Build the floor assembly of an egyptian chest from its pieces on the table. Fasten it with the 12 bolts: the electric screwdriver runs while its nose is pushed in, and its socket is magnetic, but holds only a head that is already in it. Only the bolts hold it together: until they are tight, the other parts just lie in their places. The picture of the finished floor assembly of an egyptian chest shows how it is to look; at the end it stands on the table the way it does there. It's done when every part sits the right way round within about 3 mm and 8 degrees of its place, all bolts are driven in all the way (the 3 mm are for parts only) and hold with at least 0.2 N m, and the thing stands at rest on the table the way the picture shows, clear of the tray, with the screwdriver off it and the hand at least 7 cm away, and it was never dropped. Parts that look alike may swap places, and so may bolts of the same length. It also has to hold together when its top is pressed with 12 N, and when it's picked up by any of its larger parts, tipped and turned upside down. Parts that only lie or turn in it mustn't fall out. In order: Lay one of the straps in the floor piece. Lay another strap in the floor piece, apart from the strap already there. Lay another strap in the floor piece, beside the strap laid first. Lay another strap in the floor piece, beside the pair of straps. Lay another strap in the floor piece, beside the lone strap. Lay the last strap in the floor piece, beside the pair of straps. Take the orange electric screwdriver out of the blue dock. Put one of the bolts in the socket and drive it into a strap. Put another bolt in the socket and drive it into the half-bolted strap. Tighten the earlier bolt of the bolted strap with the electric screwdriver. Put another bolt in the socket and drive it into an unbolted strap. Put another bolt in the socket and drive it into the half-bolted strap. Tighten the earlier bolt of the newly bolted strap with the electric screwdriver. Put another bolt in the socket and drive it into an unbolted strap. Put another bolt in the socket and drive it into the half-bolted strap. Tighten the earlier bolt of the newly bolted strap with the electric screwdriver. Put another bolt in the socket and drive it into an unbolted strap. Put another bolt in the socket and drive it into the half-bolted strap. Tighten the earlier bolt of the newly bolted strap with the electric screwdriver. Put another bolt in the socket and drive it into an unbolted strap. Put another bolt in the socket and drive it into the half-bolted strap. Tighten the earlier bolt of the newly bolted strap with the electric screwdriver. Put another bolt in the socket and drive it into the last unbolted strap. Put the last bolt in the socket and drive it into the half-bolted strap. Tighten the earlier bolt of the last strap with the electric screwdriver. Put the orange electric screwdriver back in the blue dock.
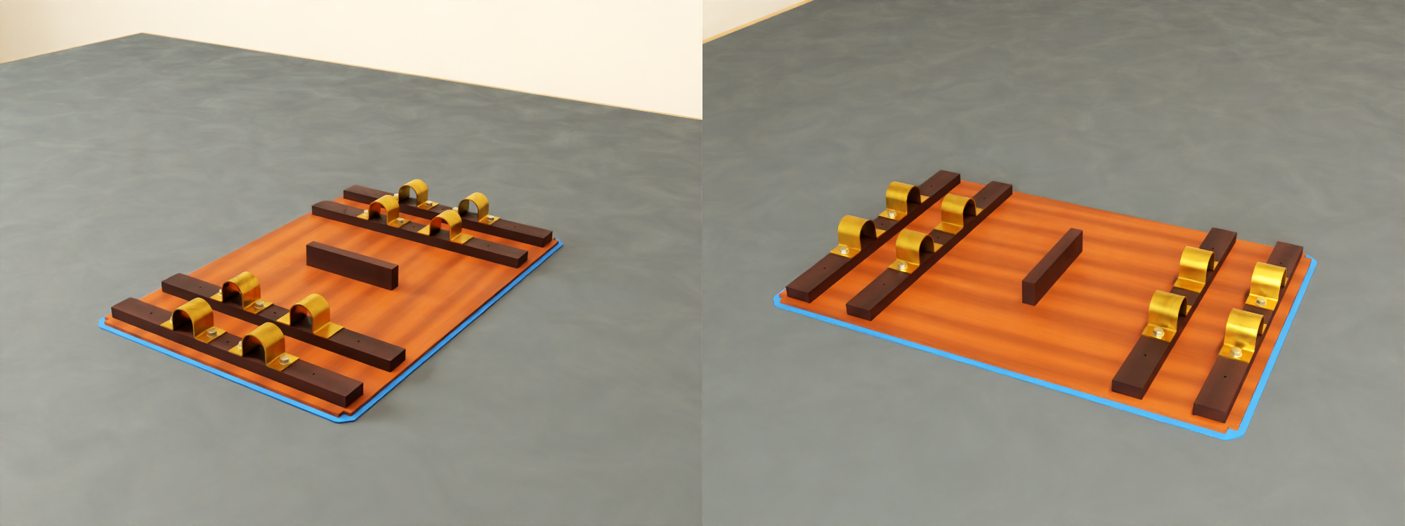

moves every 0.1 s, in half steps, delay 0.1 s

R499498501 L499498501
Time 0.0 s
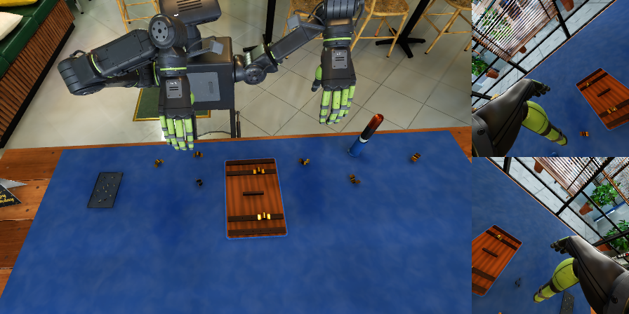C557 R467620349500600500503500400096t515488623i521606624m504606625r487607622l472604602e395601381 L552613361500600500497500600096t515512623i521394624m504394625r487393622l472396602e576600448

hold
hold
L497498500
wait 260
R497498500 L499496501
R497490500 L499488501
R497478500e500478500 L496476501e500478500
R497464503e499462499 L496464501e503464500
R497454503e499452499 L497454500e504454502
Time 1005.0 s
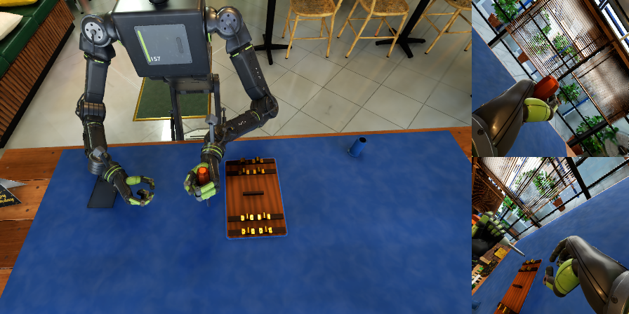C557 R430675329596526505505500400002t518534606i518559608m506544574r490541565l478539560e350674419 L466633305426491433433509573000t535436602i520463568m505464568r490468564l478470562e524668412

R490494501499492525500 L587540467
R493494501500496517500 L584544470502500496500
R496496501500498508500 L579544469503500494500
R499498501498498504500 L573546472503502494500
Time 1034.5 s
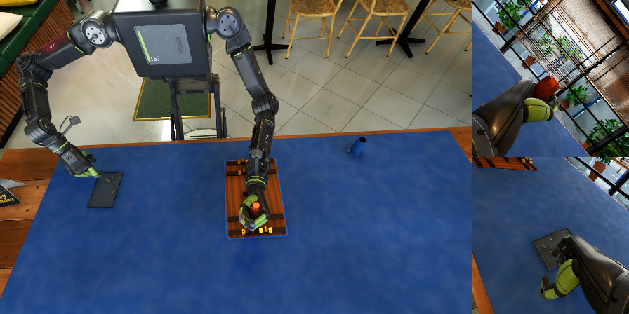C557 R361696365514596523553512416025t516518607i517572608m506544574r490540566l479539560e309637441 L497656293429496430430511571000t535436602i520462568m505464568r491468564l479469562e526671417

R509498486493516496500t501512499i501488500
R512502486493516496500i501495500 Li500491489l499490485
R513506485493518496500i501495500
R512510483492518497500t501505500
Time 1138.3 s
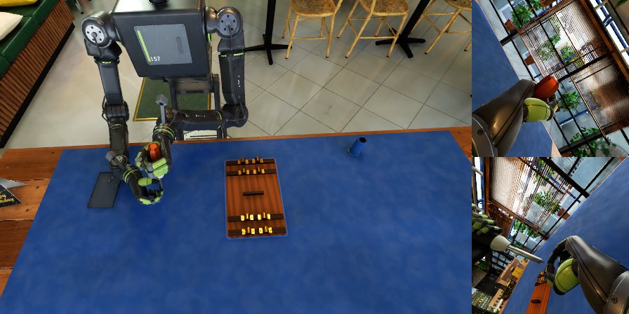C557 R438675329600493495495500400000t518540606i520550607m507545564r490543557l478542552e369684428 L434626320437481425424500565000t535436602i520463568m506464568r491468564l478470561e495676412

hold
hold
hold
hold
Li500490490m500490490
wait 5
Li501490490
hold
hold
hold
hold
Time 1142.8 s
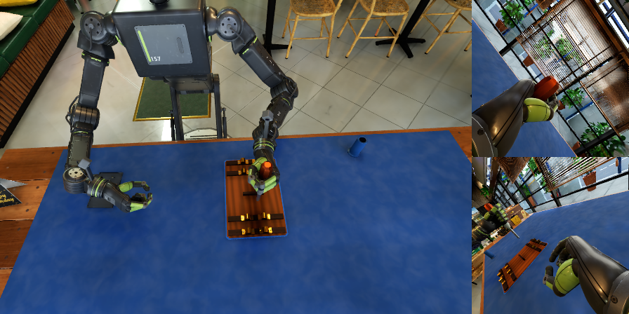C557 R427675328582542540544500410001t518535607i519559608m506544574r490540566l479539559e354664402 L504636313428491431430507571000t535436602i520463568m505464568r491468564l478470561e545663430

L522526598500504494500
L513526601
L509524599500504494500i500490490
L503524599
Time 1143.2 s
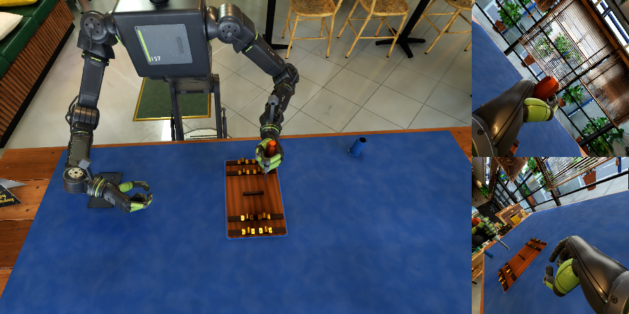C557 R427675328581542540544501410001t518535607i519559608m506544574r490540566l479539559e354664402 L509643334427493432432509573000t535436602i520463568m505464568r491468564l478470561e549664452

L499524600502502496500
L496526598500502497500
L494526589500502497500i501490490
L494530566500502497500
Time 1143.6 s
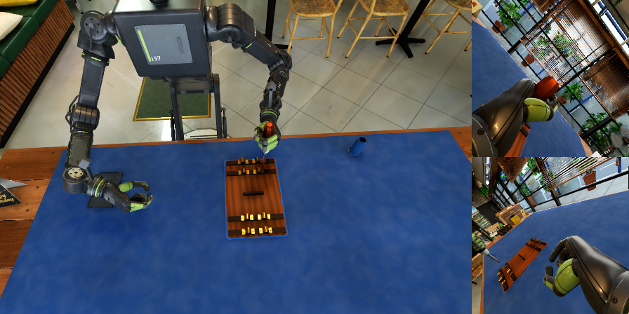C557 R427675328581542540544501410001t518535607i519559608m506544574r490540566l479539559e354664402 L509649355425495434433510574000t535436602i519463568m505464568r491468564l478470561e545664475

L496532542
L498526521
L498516507
L500508503
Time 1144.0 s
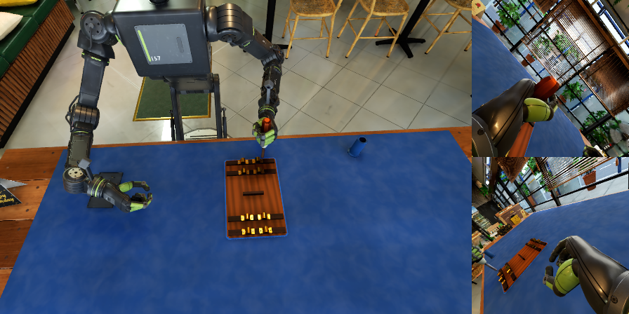C557 R427675328581542540544501410001t518535607i519559608m506544574r490540566l479539559e354664402 L509655363425496434434511574000t535436602i520463568m505464568r491468564l478470561e538666487

L500502503i502490490
hold
L499498501
hold
hold
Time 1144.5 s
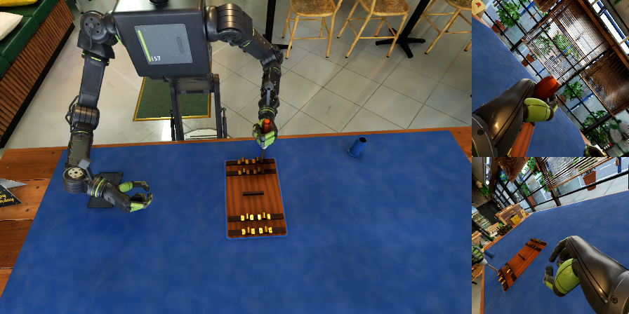C557 R427675328581542540544501410001t518535607i519559608m506544574r490540566l479539559e354664402 L509656363425496434434511574000t535436602i520463568m505464568r491468564l478470561e537666487

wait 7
Li501490490
hold
hold
hold
hold
hold
Lm501490490
Lr498489490
hold
hold
hold
Lm500490490
hold
Li500490489
Lm499490491
hold
hold
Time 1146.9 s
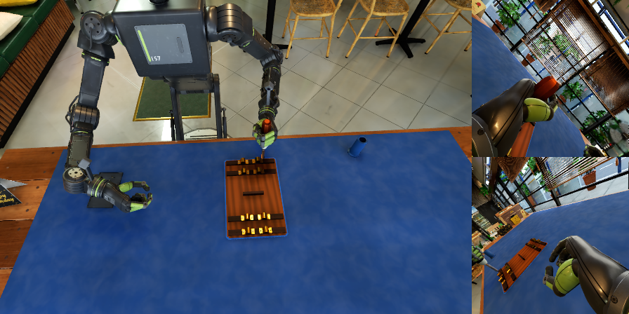C557 R427675328581542540544501410001t518535607i519559608m506544574r490540566l479539559e354664402 L509656363425496434434511574000t535436602i519463568m505464568r491468564l478470561e537666487

hold
hold
Li501490490r499488490
hold
hold
Li502490489
hold
hold
Lm500490490
hold
hold
Lr499489489
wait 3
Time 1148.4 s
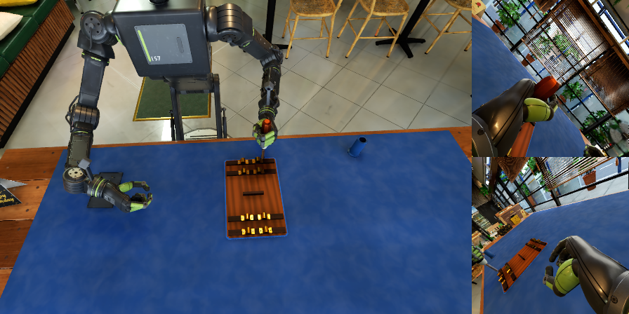C557 R427675328581542540544501410001t518535607i519559608m506544574r490540566l479539559e354664402 L509656363425496434434511574000t535436602i520463568m505464568r491468564l478470561e537666487

Li501490490
hold
hold
hold
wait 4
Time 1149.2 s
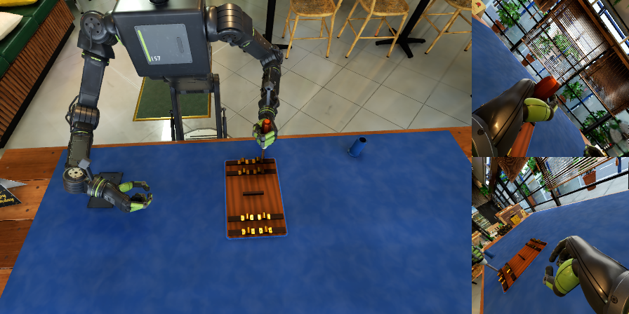C557 R427675328581542540544501410001t518535607i519559608m506544574r490540566l479539559e354664402 L509656363425496434434511574000t535436602i520463568m505464568r491468564l478470561e537666487

L497498503
L497500503
L497504503
L497508503
L497508503
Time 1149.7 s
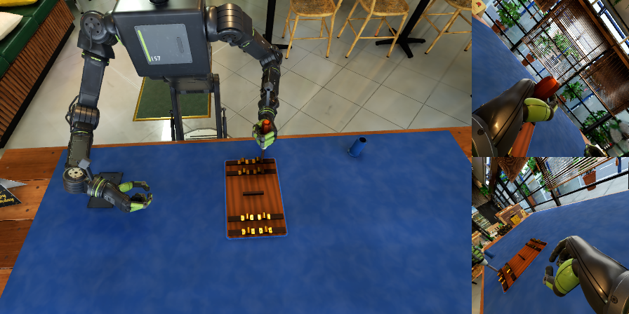C557 R427675328581542540544501410001t518535607i519559608m506544574r490540566l479539559e354664402 L509657363425496434434511574000t535436602i520463568m505464568r491468564l478470561e536667487

L497508503
L499508501m501490491
L499506501
L499502501
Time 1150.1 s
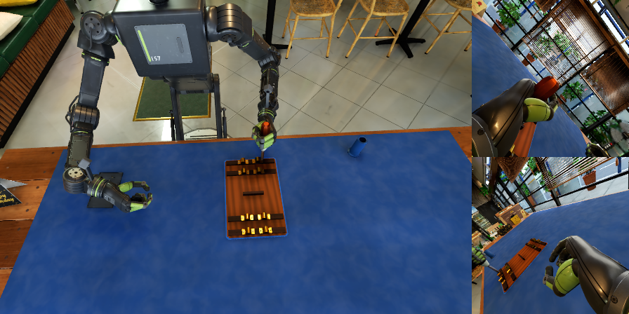C557 R427675328581542540544501410001t518535607i519559608m506544574r490540566l479539559e354664402 L509660363425496434434511574000t535436602i520463568m506464568r491468564l478470561e535668487

Lm500490491
L500498503
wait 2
L497498503
L494498503m499490491
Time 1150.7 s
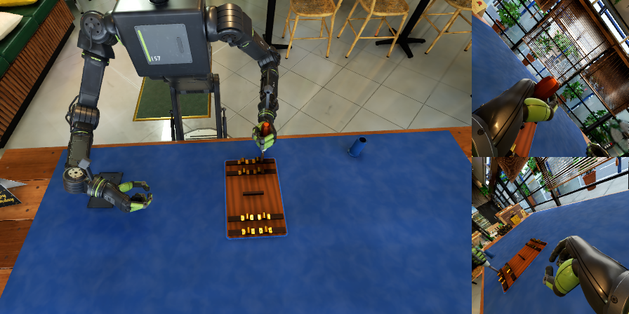C557 R427675328581542540544501410001t518535607i519559608m506544574r490540566l479539559e354664402 L509660363425496434434511574000t535436602i520463568m506464568r491468564l478470561e535668487

hold
L497498500
L499498499
hold
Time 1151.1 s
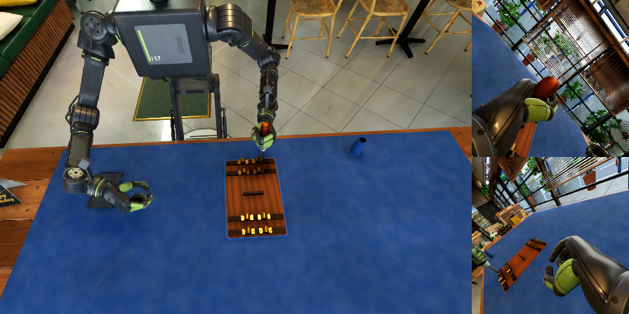C557 R427675328581542540544501410001t518535607i519559608m506544574r490540566l479539559e354664402 L508660363425496434434511574000t535436602i520463568m505464568r491468564l478470561e534668487

hold
L500498503
hold
hold
L500498500
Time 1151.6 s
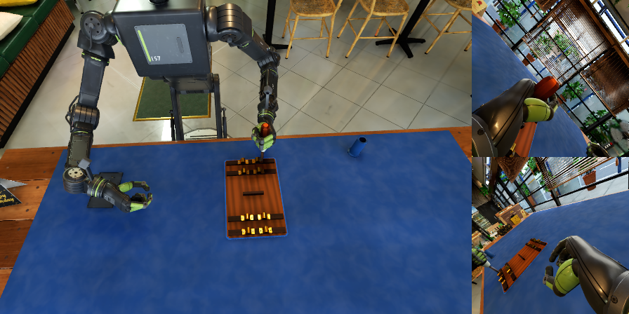C557 R427675328581542540544501410001t518535607i519559608m506544574r490540566l479539559e354664402 L508661363425496434434511574000t535436602i520463568m505464568r491468564l478470561e534668487

hold
hold
hold
hold
Li500490490m500490490r498488490
hold
hold
hold
Li501490490
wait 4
Li502490490
Lr499489489
hold
hold
hold
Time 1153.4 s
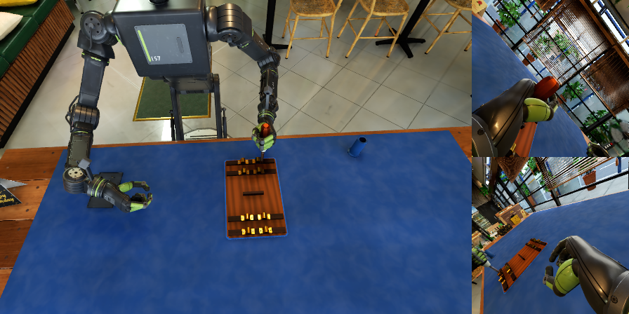C557 R427675328581542540544501410001t518535607i519559608m506544574r490540566l479539559e354664402 L508661363425496434434511574000t535436602i520463568m505464568r491468564l478470561e534668487

hold
L499498501
L500498503
L500498503m501490491
L500498503
L498498504
hold
L497498503m500490491
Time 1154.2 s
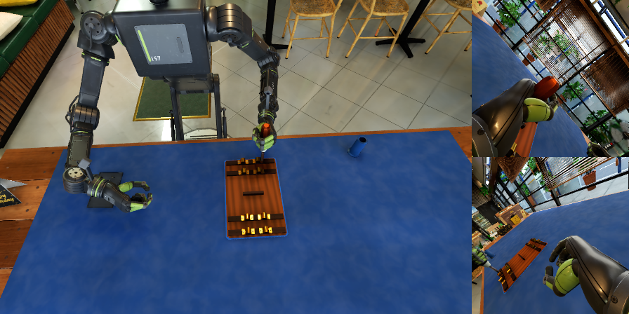C557 R427675328581542540544501410001t518535607i519559608m506544574r490540566l479539559e354664402 L509661363425496434434511574000t535436602i520463568m506464568r491468564l478470561e534668487

hold
L496498501
L497498500i501490489
Lm499490490
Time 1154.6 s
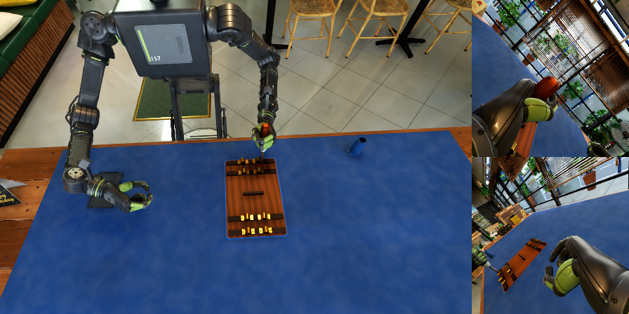C557 R427675328581542540544501410001t518535607i519559608m506544574r490540566l479539559e354664402 L508661363425496434434511574000t535436602i520463568m506464568r491468564l478470561e534668487

L500498500
L501498501
hold
L500498503
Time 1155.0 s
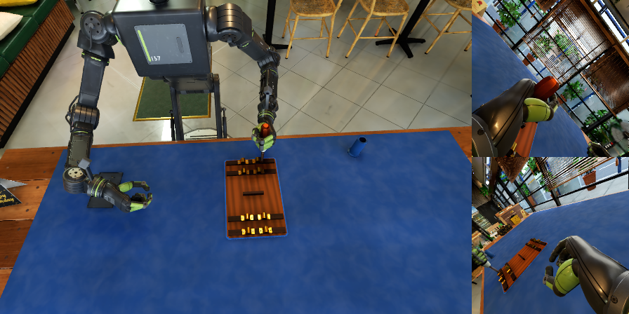C557 R427675328581542540544501410001t518535607i519559608m506544574r490540566l479539559e354664402 L509661363425496434434511574000t535436602i520463568m505464568r491468564l478470561e534668487

hold
hold
L499500501m500490491
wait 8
Li500490490
Lr499488490
hold
Li501490490
hold
hold
hold
L499498501
hold
L501496501
L501494501
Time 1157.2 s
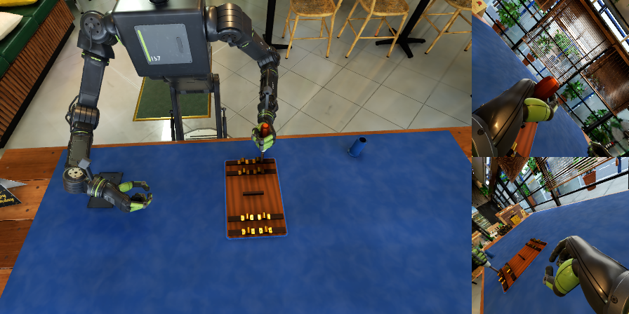C557 R427675328581542540544501410001t518535607i519559608m506544574r490540566l479539559e354664402 L508661363425496434434511574000t535436602i520463568m505464568r491468564l478470562e534668487

hold
hold
Li502490490
hold
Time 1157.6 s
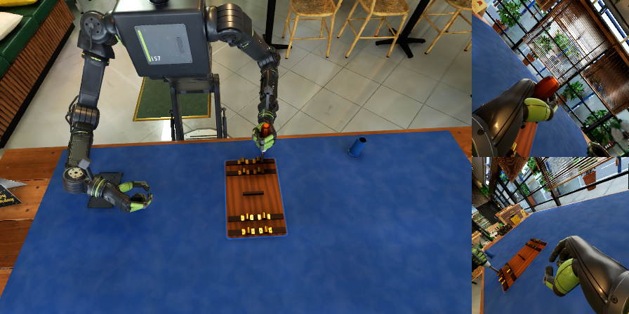C557 R427675328581542540544501410001t518535607i519559608m506544574r490540566l479539559e354664402 L509661363425496434434511574000t535436602i520463568m505464568r491468564l478470561e534668487

hold
hold
Lm500490490r498489489
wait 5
Li501490489r499489489
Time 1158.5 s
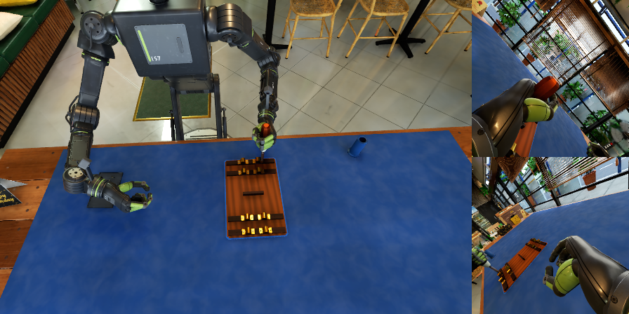C557 R427675328581542540544501410001t518535607i519559608m506544574r490540566l479539559e354664402 L509661363425496434434511574000t535436602i520463568m506464568r491468564l478470561e534668487

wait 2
L497498500
L499498499
L500498500
L500496503
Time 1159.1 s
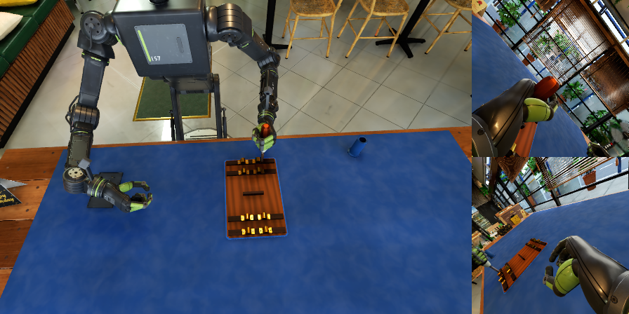C557 R427675328581542540544501410001t518535607i519559608m506544574r490540566l479539559e354664402 L509661363425496434434511574000t535436602i520463568m506464568r491468564l478470561e534668487

L500496506
L498496507i501490490
L496498504
hold
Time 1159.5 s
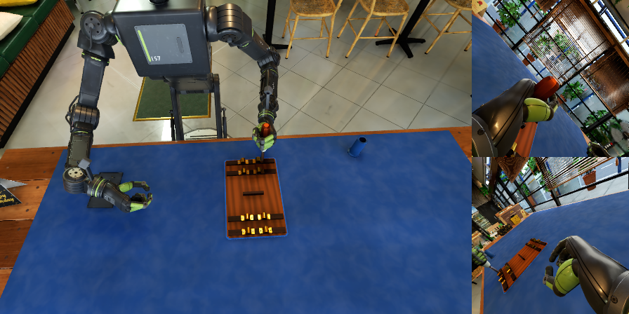C557 R427675328581542540544501410001t518535607i519559608m506544574r490540566l479539559e354664402 L509661363425496434434511574000t535436602i520463568m506464568r491468564l478470561e534668488

L494496500
L497496500
L499496499
L501498499
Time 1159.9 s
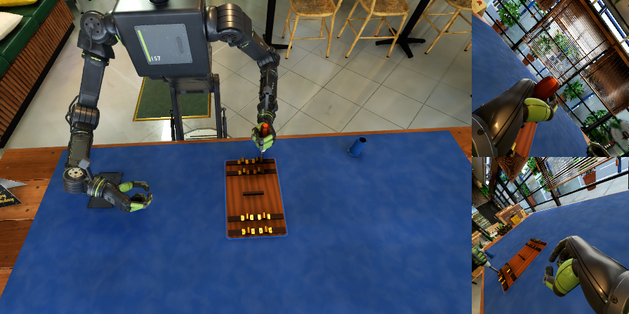C557 R427675328581542540544501410001t518535607i519559608m506544574r490540566l479539559e354664402 L508661363425496434434511574000t535436602i520463568m506464568r491468564l478470561e534668487

L501498501
hold
L500498506
Lm499490491r499488490
